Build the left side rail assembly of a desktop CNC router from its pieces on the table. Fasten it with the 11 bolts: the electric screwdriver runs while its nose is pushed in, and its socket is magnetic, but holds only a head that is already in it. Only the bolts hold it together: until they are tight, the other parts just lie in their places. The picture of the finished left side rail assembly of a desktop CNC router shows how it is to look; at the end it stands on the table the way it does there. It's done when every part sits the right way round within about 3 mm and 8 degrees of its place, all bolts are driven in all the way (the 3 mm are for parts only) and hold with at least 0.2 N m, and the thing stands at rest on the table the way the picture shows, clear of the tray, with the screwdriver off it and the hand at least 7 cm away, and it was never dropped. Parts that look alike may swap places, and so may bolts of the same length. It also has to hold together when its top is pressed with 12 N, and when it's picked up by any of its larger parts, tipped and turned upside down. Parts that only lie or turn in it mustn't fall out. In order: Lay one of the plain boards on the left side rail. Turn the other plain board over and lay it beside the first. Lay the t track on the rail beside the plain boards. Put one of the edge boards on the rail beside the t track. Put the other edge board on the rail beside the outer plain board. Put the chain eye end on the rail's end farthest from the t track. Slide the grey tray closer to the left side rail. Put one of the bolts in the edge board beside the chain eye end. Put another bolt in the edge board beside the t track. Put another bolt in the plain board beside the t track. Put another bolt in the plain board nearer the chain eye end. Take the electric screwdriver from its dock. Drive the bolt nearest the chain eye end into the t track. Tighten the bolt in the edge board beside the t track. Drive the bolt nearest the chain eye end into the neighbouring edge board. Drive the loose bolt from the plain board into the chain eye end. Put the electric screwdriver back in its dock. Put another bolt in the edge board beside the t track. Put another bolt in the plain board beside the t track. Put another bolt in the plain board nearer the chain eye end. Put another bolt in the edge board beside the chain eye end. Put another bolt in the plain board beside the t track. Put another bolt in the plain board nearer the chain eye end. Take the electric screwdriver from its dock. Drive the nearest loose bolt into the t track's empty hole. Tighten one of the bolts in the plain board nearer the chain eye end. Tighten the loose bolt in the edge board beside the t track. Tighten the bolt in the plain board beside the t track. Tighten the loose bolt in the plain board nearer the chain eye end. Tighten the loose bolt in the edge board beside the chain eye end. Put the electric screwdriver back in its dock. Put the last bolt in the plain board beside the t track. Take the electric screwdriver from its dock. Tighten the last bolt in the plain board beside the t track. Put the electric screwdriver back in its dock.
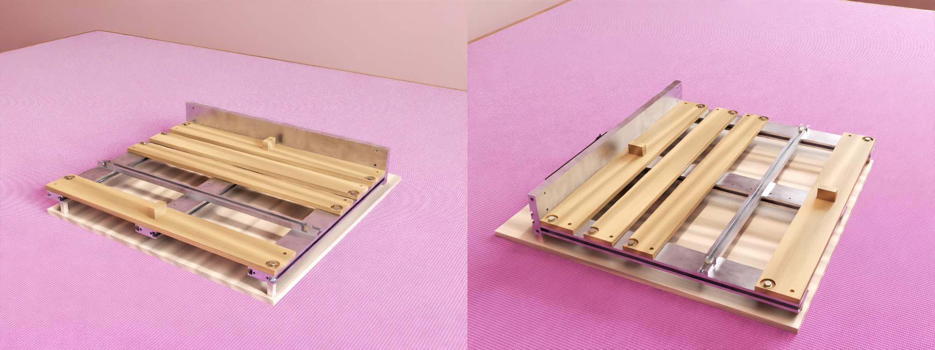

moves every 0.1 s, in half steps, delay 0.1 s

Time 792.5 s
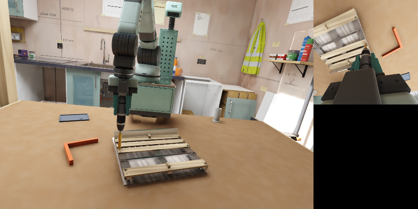C516 R474556401500600501402500482031e477436454

hold
R500496500
hold
R500496500
hold
R500496500
hold
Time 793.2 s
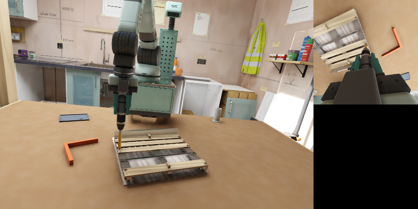C516 R474555401500600501402500482031e477435455

hold
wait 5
R500496500
hold
R500494500
hold
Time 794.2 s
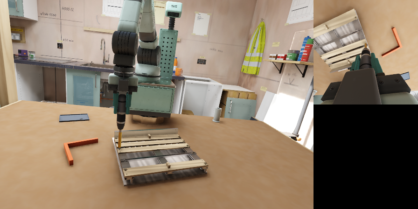C516 R474555401500600501402500482031e477435455

hold
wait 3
Re508500500
hold
hold
hold
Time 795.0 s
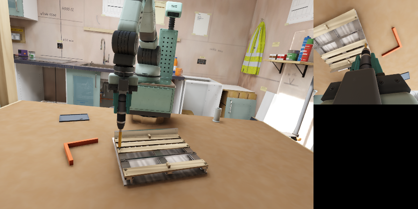C516 R474554401500600501402500482031e479435455

hold
R504492493
R509484481
R516482464
R522484449498500501500
R525488444
R522492449
